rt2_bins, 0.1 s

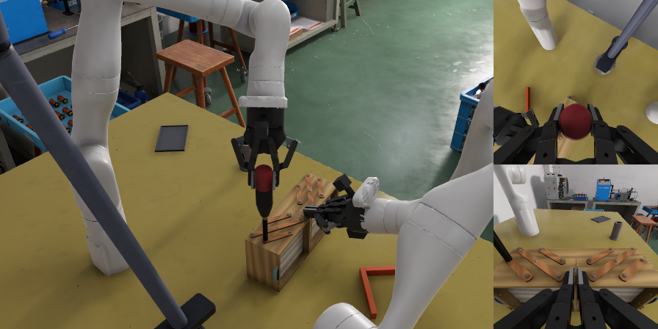R 388 -31 144, -13 92 -37, 99 14 0, 4. L 259 6 304, -40 -30 -87, -59 81 0, 35. Camera -348 -544 945, 57 56 -60, 68 -73 -4

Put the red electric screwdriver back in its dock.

0 128 128 128 128 128 128 234 128 127 128 128 128 128 194
